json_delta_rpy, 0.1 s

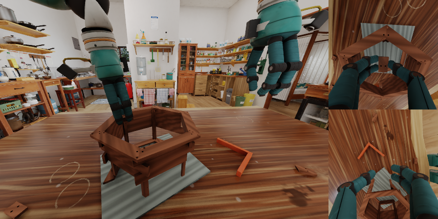R 438 -258 283, -2 -9 -100, -98 22 0, 34, tips 0 -26 146, 12 25 147, -12 25 147. L 470 74 210, 2 -13 -99, 91 41 -3, 18, tips 0 18 146, 12 -17 147, -12 -17 146. Base. Head -5 20. Camera 201 -9 321, 93 -9 -34, -9 -100 0

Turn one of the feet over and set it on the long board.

{"right": {"position": {"x": 1.1, "y": -5.8, "z": 0.6}, "rotation": {"roll": 0.5, "pitch": -0.3, "yaw": -6.2}}, "left": {"grip": 0.02}}
